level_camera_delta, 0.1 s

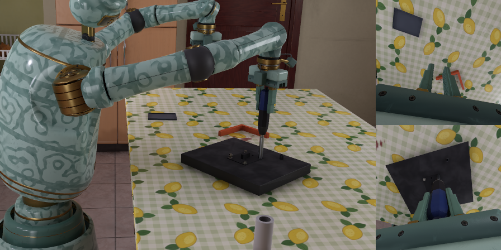R 247 419 1486, 0 100 0, 68 0 -73, 31. L 79 385 1948, 0 100 0, 98 0 18, 20. Base. Camera 617, 1 31 95, 100 -4 0

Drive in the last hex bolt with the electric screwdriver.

R501504500500500500490 L501500500
